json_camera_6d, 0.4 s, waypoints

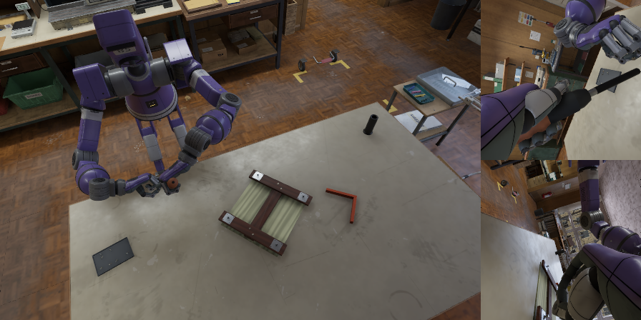R -324 129 1133, 71 56 42, 55 -82 16, 0, tips 18 39 106, 19 52 107, 7 45 64, -10 42 57. L -227 134 961, 9 98 20, 96 -14 24, 0, tips 65 -96 79, 22 -32 76, 6 -28 70, -11 -28 66. Base. Camera 1119, -5 -61 -79
{"right": {"position": [-0.324, 0.129, 1.133], "rotation": [-0.433, -0.118, 0.893, 0.554, -0.817, 0.161], "gripper": 0.000, "thumb": [0.018, 0.039, 0.106], "index": [0.019, 0.052, 0.107], "middle": [0.007, 0.045, 0.064], "ring": [-0.010, 0.042, 0.057]}, "left": {"position": [-0.227, 0.134, 0.961], "rotation": [-0.267, -0.170, 0.948, 0.959, -0.142, 0.245], "gripper": 0.000, "thumb": [0.065, -0.096, 0.079], "index": [0.022, -0.032, 0.076], "middle": [0.006, -0.028, 0.070], "ring": [-0.011, -0.028, 0.066]}, "base": [0.000, 0.000, 0.000]}

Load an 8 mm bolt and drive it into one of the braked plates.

{"right": {"position": [-0.309, 0.115, 1.138], "rotation": [-0.422, 0.034, 0.906, 0.395, -0.893, 0.217], "gripper": 0.000, "thumb": [0.018, 0.042, 0.105], "index": [0.020, 0.049, 0.105], "middle": [0.007, 0.045, 0.064], "ring": [-0.010, 0.042, 0.057]}, "left": {"position": [-0.235, 0.134, 0.971], "rotation": [-0.266, -0.179, 0.947, 0.960, -0.140, 0.243], "gripper": 0.000, "thumb": [0.064, -0.096, 0.080], "index": [0.022, -0.033, 0.072], "middle": [0.005, -0.031, 0.064], "ring": [-0.012, -0.031, 0.060]}, "base": [0.000, 0.000, 0.000]}
